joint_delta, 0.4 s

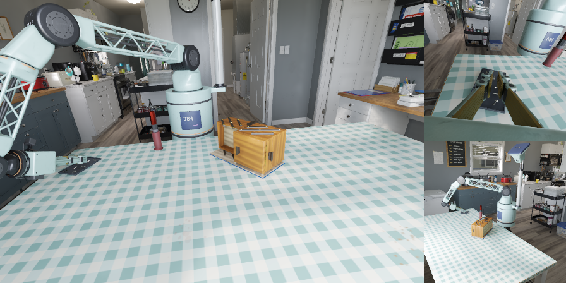R joints 39 75 71 -21 97 -13, 465 -507 39, -87 26 -42, 28 96 1, 14. Torso joints 155. Base. Camera 1326 29 430, -92 7 -39, 10 99 -6

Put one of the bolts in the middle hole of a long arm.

R497501503493494504500 B500500500
